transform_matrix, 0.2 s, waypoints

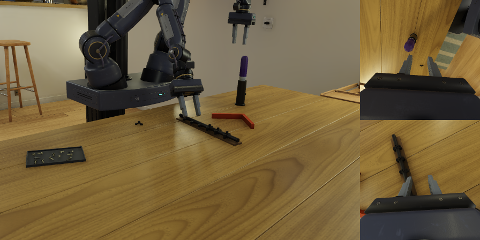R 503 -102 60, 55 -24 -80, -40 -92 0, 40. L 372 341 281, -1 -1 -100, -98 -18 1, 38. Base. Camera 1264 -976 397, -65 70 -30, 72 69 5
right matrix: 0.737 -0.397 0.546 0.503 -0.318 -0.918 -0.238 -0.102 0.596 0.002 -0.803 0.060; gripper: 0.040
left matrix: 0.182 -0.983 -0.007 0.372 -0.983 -0.182 -0.011 0.341 0.010 0.009 -1.000 0.281; gripper: 0.038
base: 0.000 0.000 0.000

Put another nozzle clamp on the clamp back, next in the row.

right matrix: 0.754 -0.491 0.437 0.480 -0.423 -0.871 -0.248 -0.119 0.502 0.002 -0.865 0.061
left matrix: 0.182 -0.983 -0.007 0.373 -0.983 -0.182 -0.009 0.340 0.008 0.009 -1.000 0.281
